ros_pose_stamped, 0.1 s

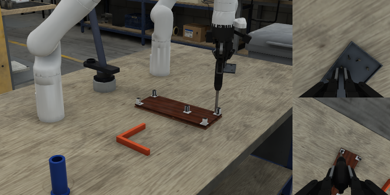R 519 63 200, 1 1 -100, 46 -89 0, 28. L 254 613 28, 1 -1 -100, 48 88 0, 10. Camera 1074 -1027 571, -58 72 -38, 77 63 1
right_pose: {position: {x: 0.5192, y: 0.0634, z: 0.2005}, orientation: {x: -0.972, y: -0.235, z: -0.007, w: 0.002}}
right_gripper: {position: 0.0281}
left_pose: {position: {x: 0.2536, y: 0.6130, z: 0.0283}, orientation: {x: 0.249, y: 0.968, z: -0.002, w: 0.008}}
left_gripper: {position: 0.0100}

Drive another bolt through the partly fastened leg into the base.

right_pose: {position: {x: 0.5190, y: 0.0634, z: 0.2006}, orientation: {x: -0.972, y: -0.235, z: -0.007, w: 0.002}}
right_gripper: {position: 0.0000}
left_pose: {position: {x: 0.2536, y: 0.6130, z: 0.0263}, orientation: {x: 0.249, y: 0.968, z: -0.002, w: 0.008}}
left_gripper: {position: 0.0012}
